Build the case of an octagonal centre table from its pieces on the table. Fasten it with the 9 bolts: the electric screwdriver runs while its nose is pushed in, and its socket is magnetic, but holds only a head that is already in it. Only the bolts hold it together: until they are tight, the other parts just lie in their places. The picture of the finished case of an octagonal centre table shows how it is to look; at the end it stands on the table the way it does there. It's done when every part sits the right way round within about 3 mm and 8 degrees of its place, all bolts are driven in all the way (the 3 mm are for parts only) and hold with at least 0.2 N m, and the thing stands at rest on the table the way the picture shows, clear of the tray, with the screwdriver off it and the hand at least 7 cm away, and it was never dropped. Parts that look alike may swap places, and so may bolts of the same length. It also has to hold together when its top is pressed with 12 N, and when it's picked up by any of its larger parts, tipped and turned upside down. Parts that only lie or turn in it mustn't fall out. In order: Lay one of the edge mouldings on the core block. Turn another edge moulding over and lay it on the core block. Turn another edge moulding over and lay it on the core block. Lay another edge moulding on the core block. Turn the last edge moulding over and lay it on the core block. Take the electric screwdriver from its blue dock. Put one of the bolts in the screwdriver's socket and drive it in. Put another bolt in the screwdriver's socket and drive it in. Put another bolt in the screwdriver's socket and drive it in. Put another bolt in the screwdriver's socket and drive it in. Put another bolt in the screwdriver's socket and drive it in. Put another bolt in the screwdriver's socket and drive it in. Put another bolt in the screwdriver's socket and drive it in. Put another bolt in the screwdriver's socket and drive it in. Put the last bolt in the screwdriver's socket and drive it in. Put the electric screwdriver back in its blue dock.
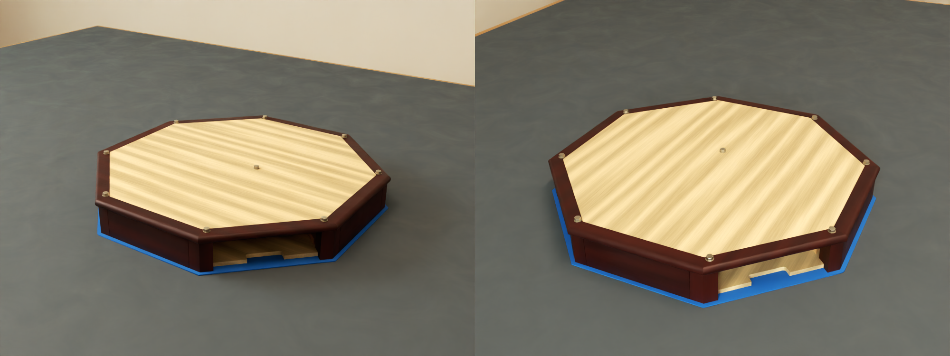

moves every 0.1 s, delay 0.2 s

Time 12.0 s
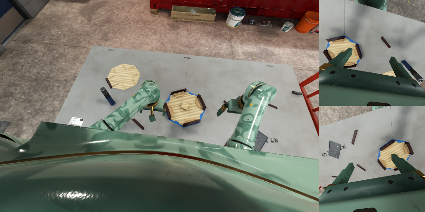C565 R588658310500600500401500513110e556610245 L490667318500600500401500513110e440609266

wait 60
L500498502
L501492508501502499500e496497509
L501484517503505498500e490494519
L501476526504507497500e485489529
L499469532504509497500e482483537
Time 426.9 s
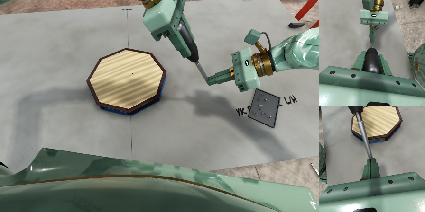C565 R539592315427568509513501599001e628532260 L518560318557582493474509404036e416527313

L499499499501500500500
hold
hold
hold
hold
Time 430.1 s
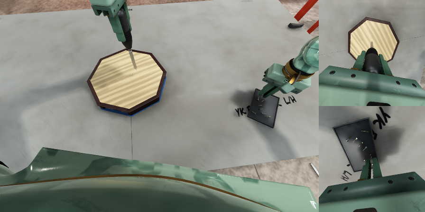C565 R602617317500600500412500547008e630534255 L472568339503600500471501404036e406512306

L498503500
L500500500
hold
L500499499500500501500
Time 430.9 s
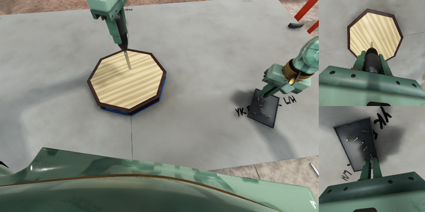C565 R602617317500600500412500547008e630534255 L470570340499600501471500404036e406512306

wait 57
L500499499
L501502499
L502505499
L503506499
L503505499
L501502499
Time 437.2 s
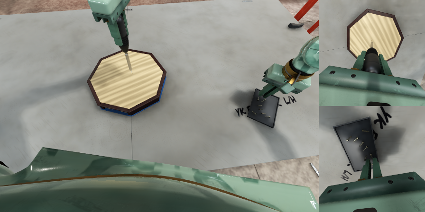C565 R602617317500600500412500547008e630534255 L471573340499600501471500404036e407513307

L500500499
hold
L500499499
L500499500
L500500500
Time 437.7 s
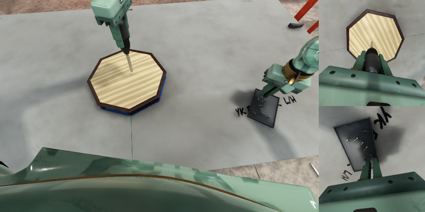C565 R602617317500600500412500547008e630534255 L471574340499600501471500404036e407514307

L500500499
L500501499
hold
L499500499
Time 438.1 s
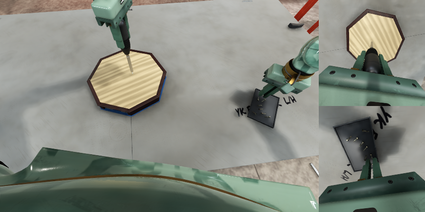C565 R602617317500600500412500547008e630534255 L471575340499600501471500404036e407514307

hold
L500499499
hold
hold
hold
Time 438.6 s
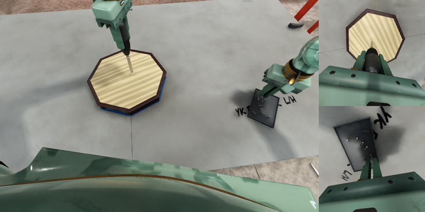C565 R602617317500600500412500547008e630534255 L471575340499600501471500404036e407515307

hold
R500500499
R500505500 L500499499
R500510500 L500500499
R499511499 L500501499
R499509499 L500501499
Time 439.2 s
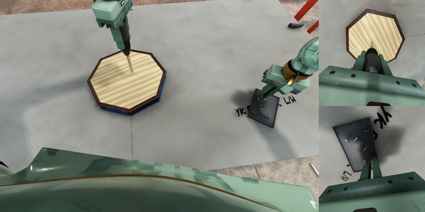C565 R602619317500600500412500547008e630535256 L471575340499600501471500404036e407515307

R500507499 L500501499
R500505500 L500502500
R500503500 L500502500
L500502499
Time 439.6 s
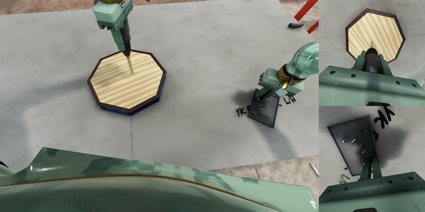C565 R602622317500600500412500547008e630536257 L471577340499600501471501404036e407515307

L500503499
hold
hold
hold
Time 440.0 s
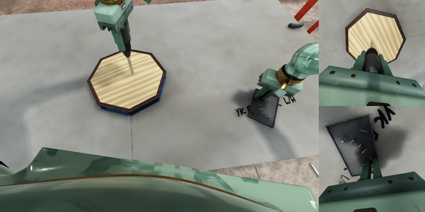C565 R602623317500600500412500547008e630536257 L471577340499600501471501404036e407516308

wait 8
R500501499500500500493 L500502500
hold
L499503500
hold
hold
L500502499
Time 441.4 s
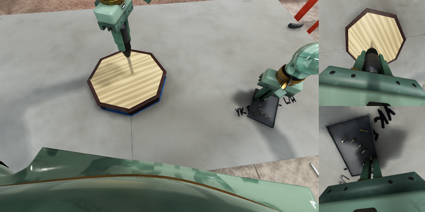C565 R602623317500600500412500547004e630536257 L471577341500600501471501404036e407516308

hold
hold
L500503500
R499499500
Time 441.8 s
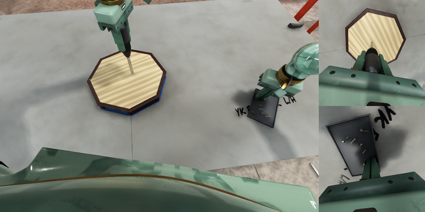C565 R602623317500600500412500547002e630536257 L471577340499600501471501404036e407516308

R499497500
R499490500500501500500
R497482500500502501500 L499503499
R488478499500508506500e503489496
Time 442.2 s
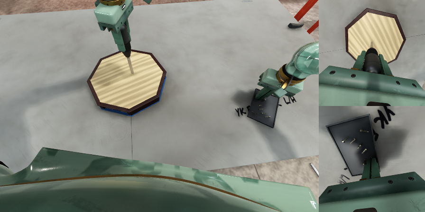C565 R602621317500600500412500548002e630536257 L471577341499600501471500404036e407516308

R475478498500518512500 Le499500500
R462479497498526518500 L500503500
R453479497497531523500
R450480496494534525500 L500503499
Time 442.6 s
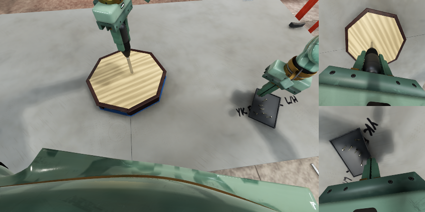C565 R592611316485599501427488567002e631531253 L471576340499600500471500404036e407514307

R449480497491534526500
R449479497488532526500
R449479497485531527500 L499503499
R453480497484528525500 L499504499
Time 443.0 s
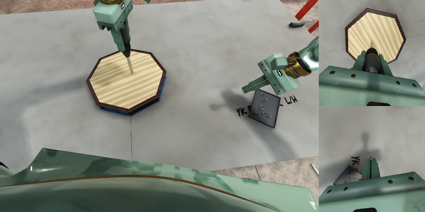C565 R571602314452588505473480594002e632531251 L471576340499600501471500404036e407514307

R459482498485523523500
R472487499489516517500e499502500
R486493500494508509500
R494497499498503503500
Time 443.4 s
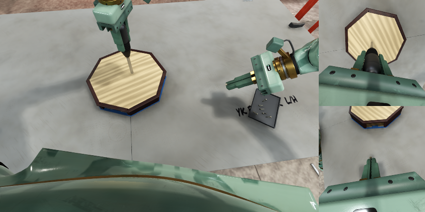C565 R554595313430570508510498599002e632534251 L471577340500600501472501404036e407515307

R498501499499501501500
L500504500
hold
R500499500
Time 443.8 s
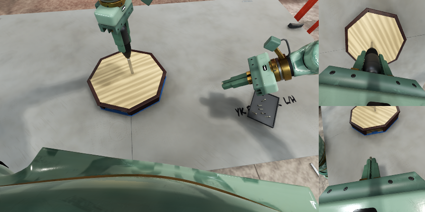C565 R552596314428568509513501599002e632534252 L471578340499600501471501404036e407515307

hold
L499504499
hold
hold
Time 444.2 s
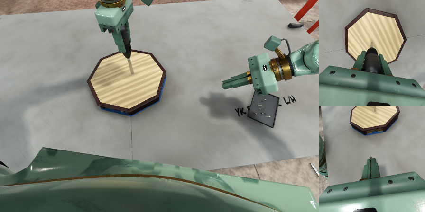C565 R553596314428568509513501599002e632534252 L471579340499600501471501404036e407515308

hold
hold
L500504499
hold
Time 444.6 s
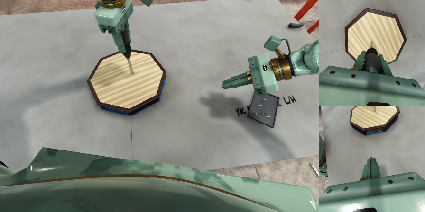C565 R553596314428569509513501599002e632534252 L471579340499600501471501404036e407515307

hold
hold
hold
hold
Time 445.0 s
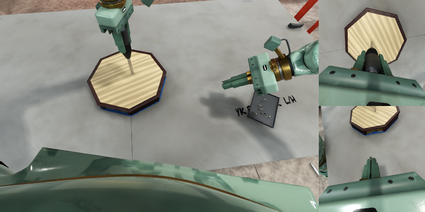C565 R553596314428569509513501599002e632534252 L471579340499600501471501404036e407515308

hold
hold
hold
hold
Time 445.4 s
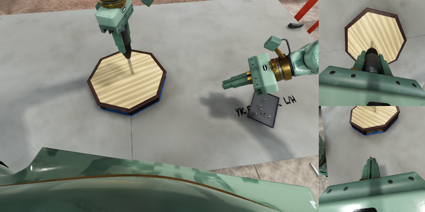C565 R553596314428569509513501599002e632534252 L471579340499600501472501404036e407515308

hold
hold
hold
hold
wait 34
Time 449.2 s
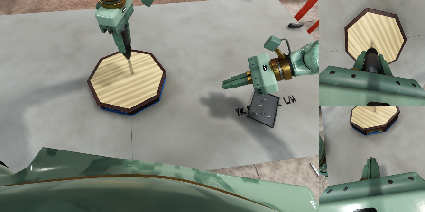C565 R553596314428569509513501599002e632534252 L471579340499600501471501404036e407515308

hold
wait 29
L499502499
L499500500
L500498499
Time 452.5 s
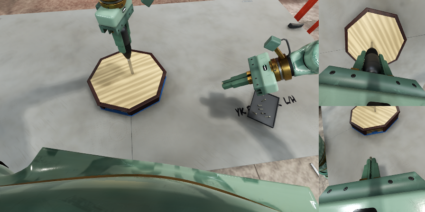C565 R553596314428569509513501599002e632534252 L471579340499600501471501404036e407515308

L500496499
L500491499
L501486498500500499500
L508481495500501497500
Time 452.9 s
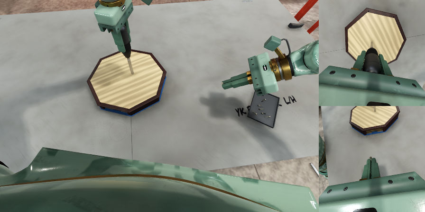C565 R553596313428569509513501599002e632534251 L471577340499600501471500404036e407514307

L516482492499502494500
L524484489499503491500
L530487486499504488500
L533488485499504487500
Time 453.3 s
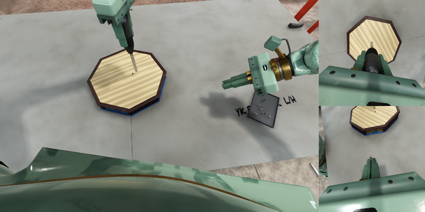C565 R553596314428569509513501599002e632534252 L477570337508600500469502405036e407513307

L534489485498504487500
L534490484499504486500
R499500500 L534491484499504486500
R495501500 L533491484499504486500
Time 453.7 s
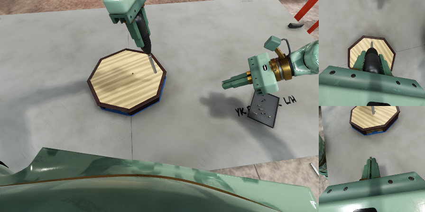C565 R553596314428569509513501599002e632534252 L492566331526596497464507407036e409517308

R491503502 L534492484500504486500
R485506504501500500500 L533493485500503487500
R479506505 L531493486500503488500
R480502504 L529494487500503488500
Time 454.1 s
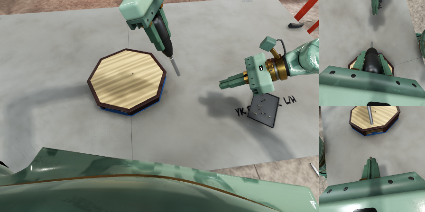C565 R549597315428568509513500599002e630535255 L506563325544590495461514409036e412522311

R486497503 L525495488500503489500
R492494501 L516497492500502493500
R495495500 L508498495
R497497500
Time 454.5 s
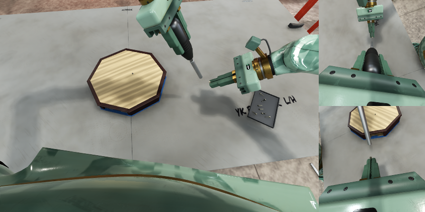C565 R542597316428569509513500599002e628534260 L517561321556583493460519410036e415526312

L501499499500500499500
hold
hold
hold
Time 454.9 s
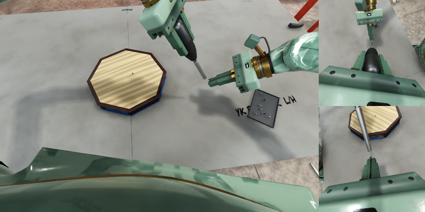C565 R542596316428568509513500599002e628534260 L518561320557582493460520410036e415527313

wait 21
R498498500
R495497501
R493496502
R493496502500500499500
R495495501
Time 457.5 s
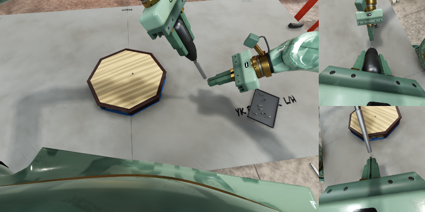C565 R540596317428568509513500599002e627533261 L518561320557582493460520410036e415527313

R497497500
R499498499
R499498499
R499497500
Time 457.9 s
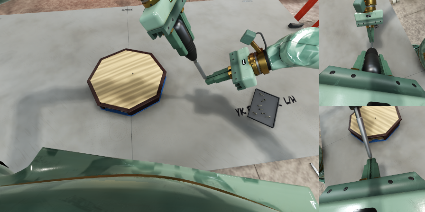C565 R539594317428569509513500599002e626533263 L518561320557582493460520410036e415527313

R498497500
R499497500
R500497499
hold
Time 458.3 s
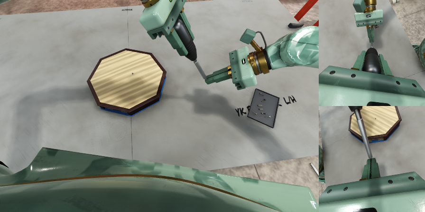C565 R538594317429569509513500599002e626532263 L517561320557582493460520410036e415527313

R501498499
R500498500
R499499500
R498499500
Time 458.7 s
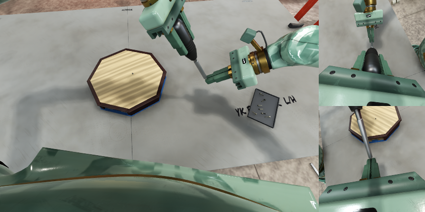C565 R539593317429569509513500599002e626532263 L518561320558581493460520410036e415527313

hold
hold
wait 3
L500499499500499500500
L500499499498497500500
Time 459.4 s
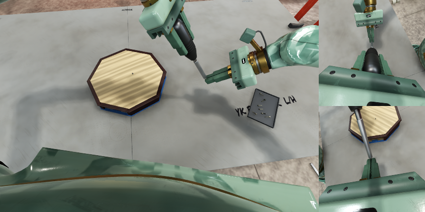C565 R538594318429569509513500599002e626532263 L517561320557582493460520410036e415527313

L501499499494491501500
L501500500488484502500
L500500500484478502500
L500500499482474502500
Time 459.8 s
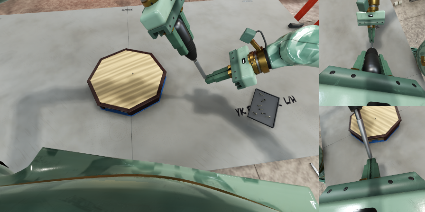C565 R538594318429569509513500599002e626532263 L518561320557582493469514406036e415527313

L500499499482473503500
L500499499481473503500
R500499499 L500500499481473502500
L500500499481473502500
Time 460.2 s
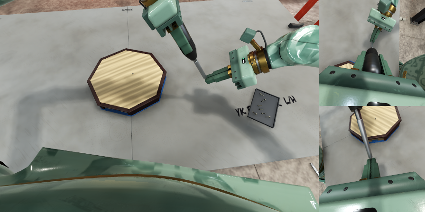C565 R538593318428569509513500599002e626532263 L517561321557582493512483402036e415528313

L499499500481473503500
L500498500480472503500
L500498499485479502500
L500498499496494501500
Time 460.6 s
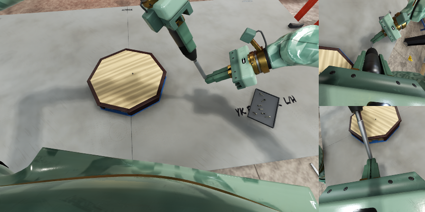C565 R538593318428569509513500599002e626532263 L517561321557582492549458423036e415530313

L499498499504506499500
L499499499508512499500
L499499499508511499500
L500498499504506499500
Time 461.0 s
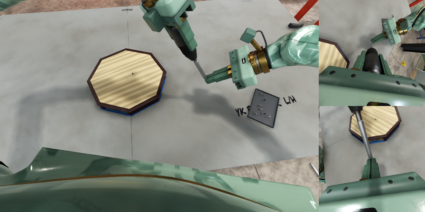C565 R538593317428569509513500599002e626532263 L517561321557582492548459422036e416530313

L500498500501502500500
hold
hold
hold
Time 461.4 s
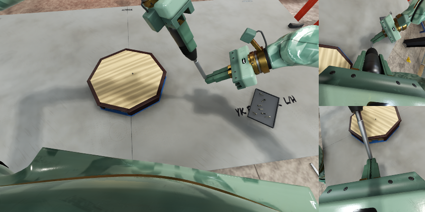C565 R538593318428569509513500599002e626532263 L518561321557582492543462418036e416529313

L499498499
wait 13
R499499499500500500514
R499499500500500500509
hold
R501498499
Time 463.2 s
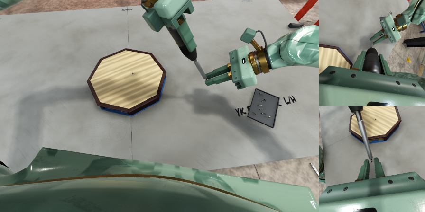C565 R538593318428569509513500599011e626532263 L517561321557582492543462418036e416529313

R503497498
R508493498501499499500 L499499499
R514490498504496498500 L497499499
R519493497510489496503 L488499501500500502500
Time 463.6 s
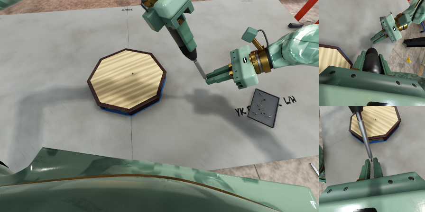C565 R540592317428569509512500599011e627532262 L517561321557582492543462418036e416529313

R522500497517481492500 L478498502501500504500
R523506497523473489496e504501492 L468498503501500506500
R524510497526468487500 L460499505501500507500
R524511497527465487500 L457499505501500508500
